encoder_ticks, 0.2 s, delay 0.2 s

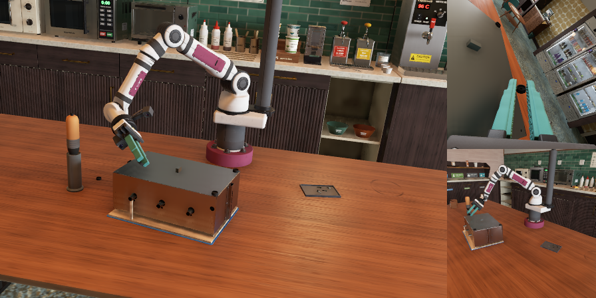R joints 47 54 95 60 89 -41, 479 -168 916, 76 60 -25, 57 -42 71, 15. Camera 1500 181 1355, -93 -13 -35, -16 98 8
2579,2661,3133,2734,3057,1585,15

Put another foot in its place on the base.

2592,2634,3239,2931,3003,1791,9
